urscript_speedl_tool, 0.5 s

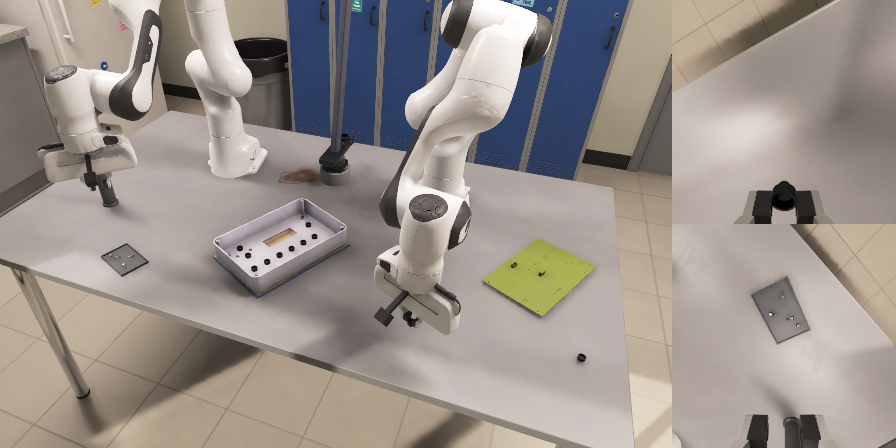R -591 660 1067, 1 100 0, -93 1 -37, 21. L 154 790 737, -2 100 -2, -67 0 74, 15. Camera 880, 0 59 81, 100 1 0

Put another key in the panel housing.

speedl(in_tool([0.000, 0.000, 0.000, 0.00, 0.00, 0.00]), a=5) # right
rq_move(189) # right
speedl(in_tool([0.082, 0.199, -0.027, -0.01, 0.04, 0.68]), a=5) # left
rq_move(255) # left
